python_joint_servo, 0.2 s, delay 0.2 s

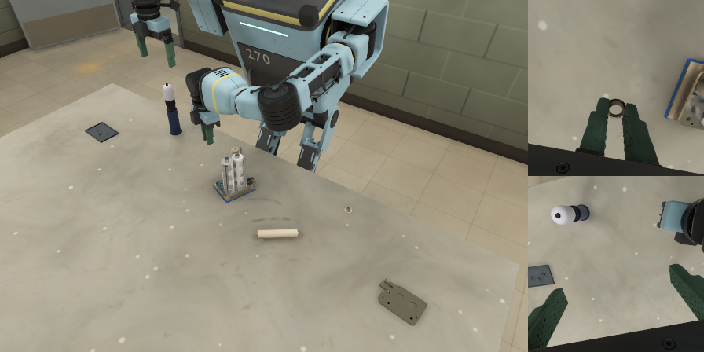R joints 1 138 34 127 -50 68 -128, 358 -243 361, 0 0 -100, 0 100 0, 110. L joints 100 -2 -99 99 -103 83 -98, 335 -94 108, 0 0 -100, 36 93 0, 17. Torso joints 452. Base. Camera 1040 637 853, -60 -43 -67, -58 81 0
right.servo_j([0.016, 2.416, 0.596, 2.219, -0.869, 1.189, -2.227])
right.gripper.move(0.110)
left.servo_j([1.743, -0.038, -1.737, 1.726, -1.793, 1.453, -1.712])
left.gripper.move(0.017)
torso.move(0.452)
base.move(0.000, 0.000, 0.000)

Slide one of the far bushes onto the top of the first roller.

left.servo_j([1.851, 0.140, -1.649, 1.905, -1.682, 1.523, -1.824])
left.gripper.move(0.000)
